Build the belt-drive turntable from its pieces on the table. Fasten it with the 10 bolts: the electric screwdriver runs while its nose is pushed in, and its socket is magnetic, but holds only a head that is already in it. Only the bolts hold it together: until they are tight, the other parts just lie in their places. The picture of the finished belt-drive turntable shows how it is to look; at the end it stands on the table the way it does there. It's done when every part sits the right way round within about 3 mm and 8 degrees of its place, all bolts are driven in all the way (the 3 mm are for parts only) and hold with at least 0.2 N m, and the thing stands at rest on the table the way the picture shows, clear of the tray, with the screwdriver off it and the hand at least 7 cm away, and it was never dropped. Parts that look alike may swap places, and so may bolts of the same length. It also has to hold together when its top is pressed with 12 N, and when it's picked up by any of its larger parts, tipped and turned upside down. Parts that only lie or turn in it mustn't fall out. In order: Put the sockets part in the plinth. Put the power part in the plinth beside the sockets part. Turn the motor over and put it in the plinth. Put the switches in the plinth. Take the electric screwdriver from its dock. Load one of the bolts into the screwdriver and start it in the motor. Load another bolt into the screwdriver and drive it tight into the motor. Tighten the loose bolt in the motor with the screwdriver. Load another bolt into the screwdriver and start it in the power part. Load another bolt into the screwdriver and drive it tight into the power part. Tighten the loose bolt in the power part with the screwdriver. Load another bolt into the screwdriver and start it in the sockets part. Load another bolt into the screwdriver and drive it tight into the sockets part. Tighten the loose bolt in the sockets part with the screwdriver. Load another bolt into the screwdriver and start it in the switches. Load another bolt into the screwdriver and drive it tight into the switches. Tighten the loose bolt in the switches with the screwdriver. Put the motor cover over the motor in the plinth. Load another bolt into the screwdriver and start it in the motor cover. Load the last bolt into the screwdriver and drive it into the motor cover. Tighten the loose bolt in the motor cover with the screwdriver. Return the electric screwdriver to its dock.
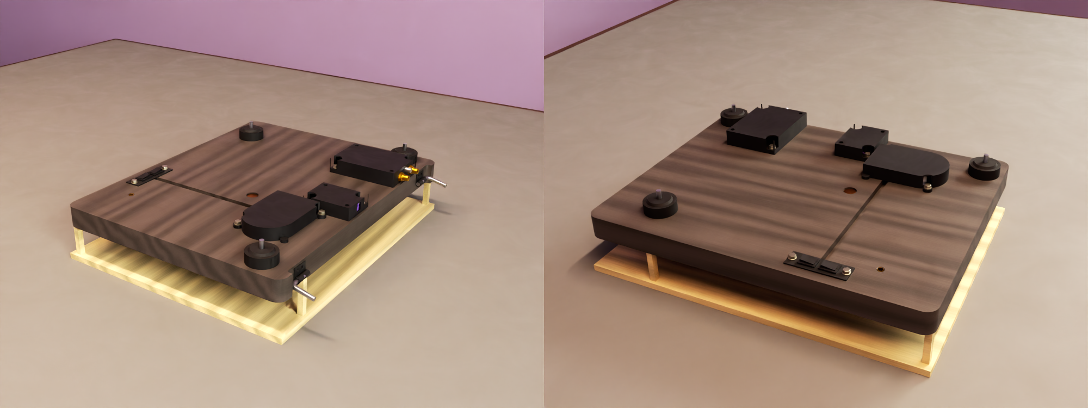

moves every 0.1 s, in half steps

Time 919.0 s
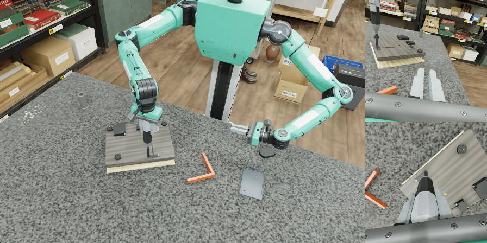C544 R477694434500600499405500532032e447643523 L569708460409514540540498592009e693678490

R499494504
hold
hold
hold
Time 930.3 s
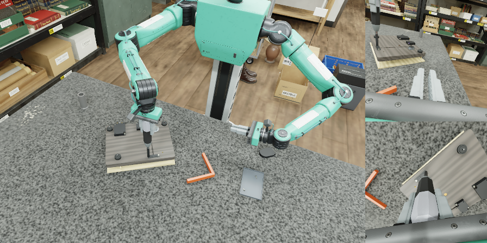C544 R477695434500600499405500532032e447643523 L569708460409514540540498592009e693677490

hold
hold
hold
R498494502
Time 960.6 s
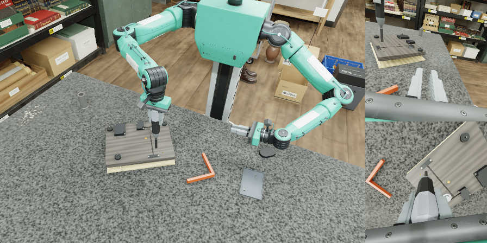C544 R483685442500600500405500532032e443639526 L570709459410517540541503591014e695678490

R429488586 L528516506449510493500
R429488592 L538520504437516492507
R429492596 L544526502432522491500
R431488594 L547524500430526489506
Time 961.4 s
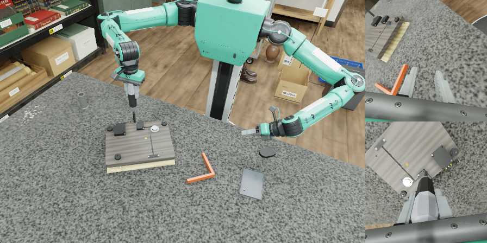C544 R454682478500600499405500532032e418638564 L588718459429562532570560539032e703664493

R429488594 L549522499441546485500
R431490596 L549522499445548482506
R433488595 L547522500447550481500
R435486593 L549520499450554479505
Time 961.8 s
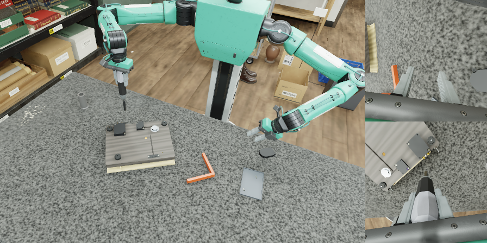C544 R440680498500600499405500532032e412638586 L598723459447582523581557486044e705659494

R434486587 L551520499454556478500
R432486587 L551520499458560477506
R430486590 L553522498461562474500
R432486587 L553520498465562473503
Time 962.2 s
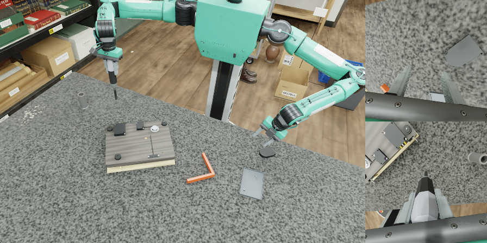C544 R425678516500600499405500532032e412636608 L608728458470595513572531438055e706657494

R437488582 L553522500469562472500
R448490569 L551532499475562471505
R464490551 L549548497481558469500
R480492529 L536554498486544476500
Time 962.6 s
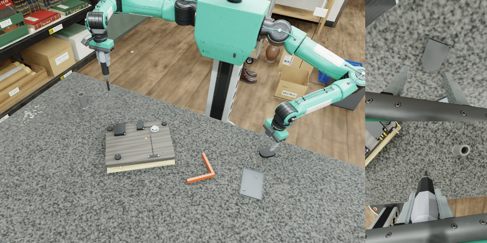C544 R414677531500600499405501532032e414634623 L619735458494600503541505409063e705658493

L520548499493524487500
L511532502497510495500
L504514501
L500502502500500500505
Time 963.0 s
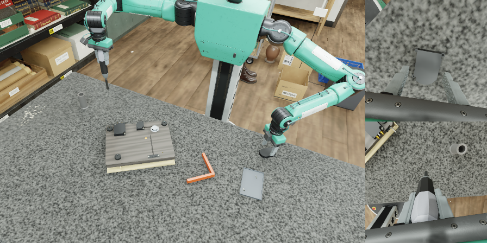C544 R413676532500600500405500532032e414634624 L622742457501600500529500404063e704661493

hold
hold
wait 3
L502500502500500500503
hold
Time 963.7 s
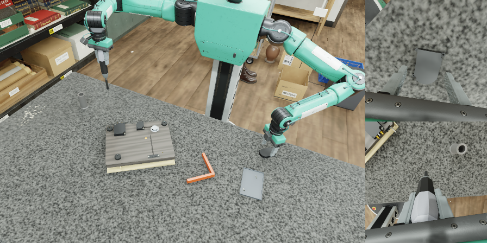C544 R413676532500600500405500532032e415634624 L621742457501600500530500405071e704661493

L502500502500500500494
hold
hold
L500498502
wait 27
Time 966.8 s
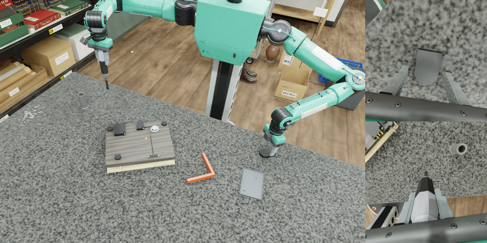C544 R413676532500600500405500532032e415634624 L621742457501600500530500405065e704661493

L502504502
L506514499
L508524498500500502494
L508528498e497504497
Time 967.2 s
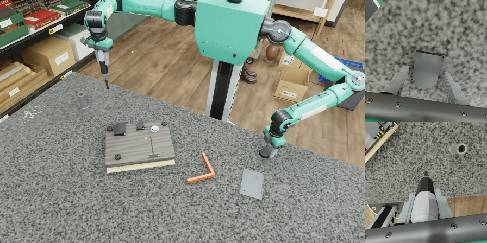C544 R413676532500600500405500532032e415634624 L622745457500600500530500405064e704662493

L504524501
L502516500
L500508502
L502502502
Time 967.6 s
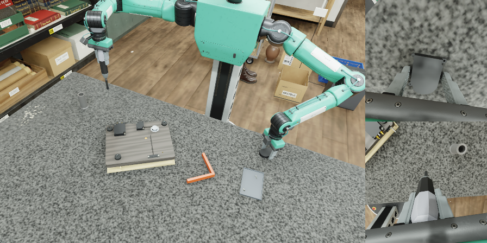C544 R413676532500600500405500532032e414634624 L622749457500600500530500405059e703663492

L502500502
L502500502500500500486
hold
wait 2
L502498500498500500495
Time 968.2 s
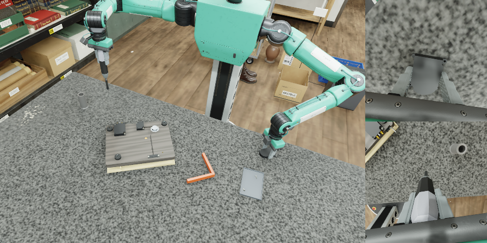C544 R413676532500600500405500532032e414634624 L622749457500600500530500405049e703663492

hold
hold
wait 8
L500492502
L501478504
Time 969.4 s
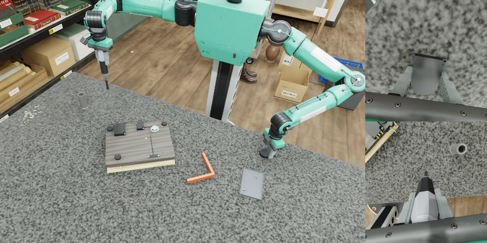C544 R413676532500600500405500532032e414634624 L622749457500600500530500405049e703662493

L497456503500504500500
L486430503500510500500
L462424505500524500500
L430440508502544500500
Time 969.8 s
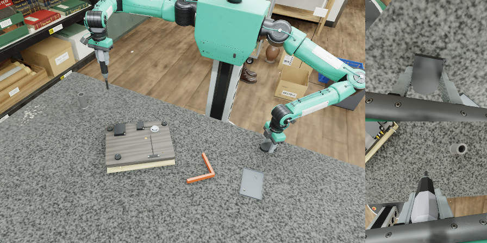C544 R413676532500600500405500532032e414634624 L619736457500600499522499402049e703660491

L404462511502560500500
L395478516500566500500
L395488518498568500500
L396492520498570500500
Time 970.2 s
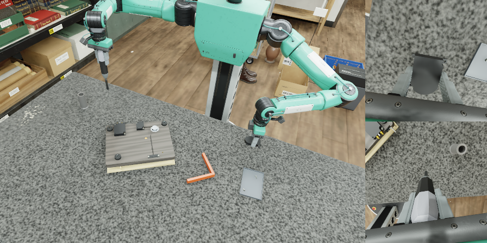C544 R412677532500600500405500532032e414634624 L598731460500600500476500403049e689670480

L395494518500570500500e405534444
L395492516500568500500
L392488514500568502500
L393484516500570502500
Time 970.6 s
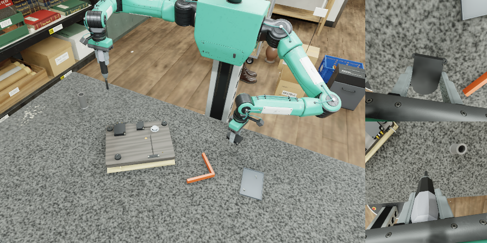C544 R412677532500600500405500532032e414634624 L575729463500600500432501427049e668677469

L393482518498570502500
L393486518498570502500
L393490518500568500500
L393488516500568500500
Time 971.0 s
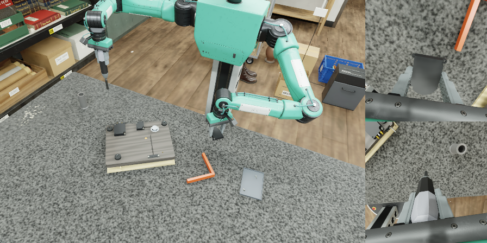C544 R412677532500600500405500532032e415634624 L555727466500600500407500464049e645678462

L393486516498570502500
L393484516498570502500
L393484518500570502500
L393484518500570502500
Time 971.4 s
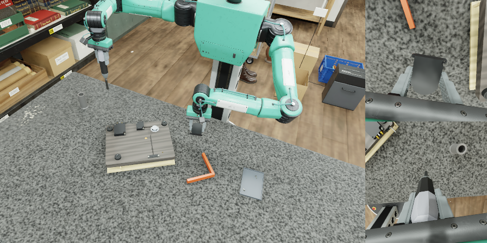C544 R412677532500600500405500532032e415634624 L529724470501600501402500520049e621675458

L393484518498568502500
L393486518498568502500
L393488518500570502500
L393490518500570502500
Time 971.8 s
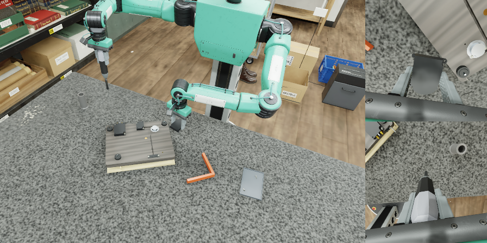C544 R412677532500600500405500532032e415634624 L506722473500600501424500565049e598669460

L393490518498570502500
L393490516498570502500
L403500514498562502500
L427518511498548502500
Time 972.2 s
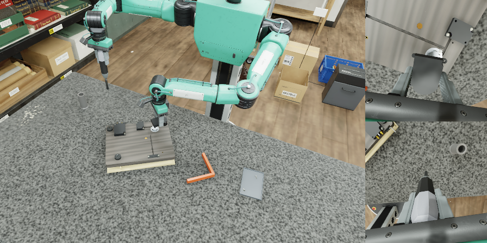C544 R412677532500600500405500532032e415634624 L483721476501600501464499593049e576664468

L454534506498532502500
R504494501 L480536501500516502500
L496530499500506500500
L502522500
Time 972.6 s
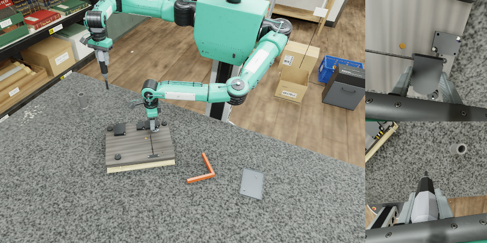C544 R412677532500600500405500532032e415634624 L477728477500600501479499598049e570665473

L502516502
L502508502
L504504501
L504500501
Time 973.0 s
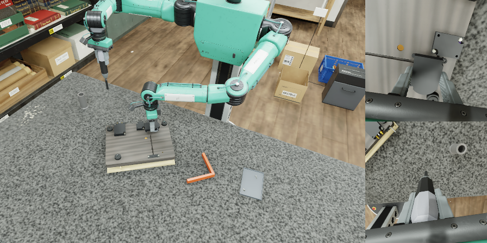C544 R412677532500600500405500532032e415634624 L476731477501600501479500598049e569667474

hold
hold
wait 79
L502500502
L502502500498502502500
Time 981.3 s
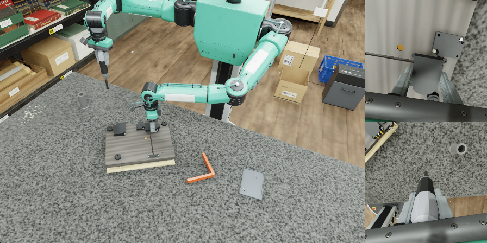C544 R412677532500600500405500532032e415634624 L477731477501600501479500598049e569667474

L504504499
L504504499
L502506502
L502506502
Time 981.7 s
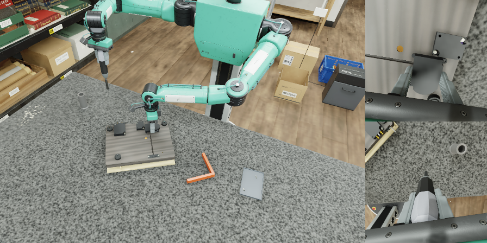C544 R412677532500600500405500532032e415634624 L477733477500600500480500598049e570667474

L502506502
L502504502
L502504502
L504506501
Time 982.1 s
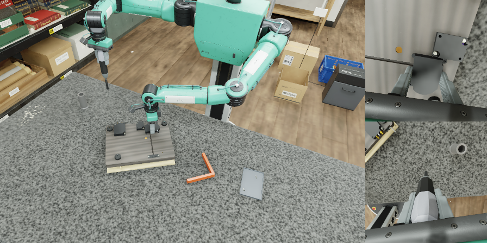C544 R412677532500600500405500532032e415634624 L476734477500600500480500598049e569668475

L504506501
hold
L502498502
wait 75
L502498502500500500514
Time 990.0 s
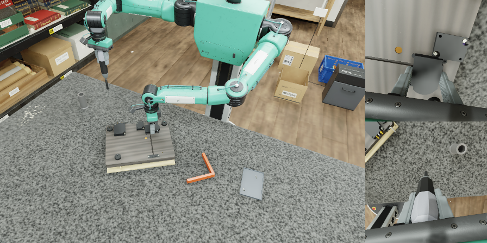C544 R412677532500600500405500532032e415634624 L476735477500600500480500598049e569668475

L502498502500500500510
hold
R512494497
R524494490
